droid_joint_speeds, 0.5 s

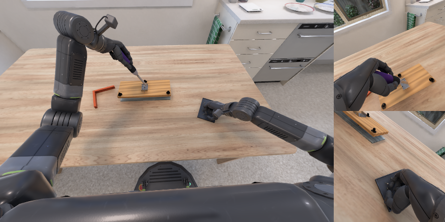R joints 26 67 -43 122 48 -51 40, 406 -251 1, -8 16 -98, 97 23 -4, 1, tips 18 35 106, 18 59 108, 6 43 74, -10 40 66, -22 39 60. L joints 61 22 -22 94 46 -97 35, 584 146 223, -8 -35 -93, -100 6 6, 21, tips 24 -29 124, 23 -65 125, 5 -64 125, -10 -43 56, -22 -42 51. Torso joints 241. Base. Head -3 53. Camera 109 -5 554, 53 -3 -85, -6 -100 0

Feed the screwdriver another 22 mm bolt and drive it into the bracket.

[-0.01, -0.02, -0.01, -0.01, -0.03, 0.01, 0.00, 0.99, 0.000, 0.000, 0.000, 0.000, 0.000, 0.000, 0.000, 0.000, 0.000, 0.000, 0.000, 0.000, 0.000, 0.000, 0.000, 0.00, 0.00, 0.00, 0.00, 0.00, 0.00, 0.00, 0.94, -0.002, 0.000, 0.000, 0.000, 0.000, 0.000, 0.000, 0.000, 0.000, 0.000, 0.000, 0.000, 0.000, 0.000, 0.000, 0.000, 0.000, 0.000, 0.000, 0.00, 0.00]
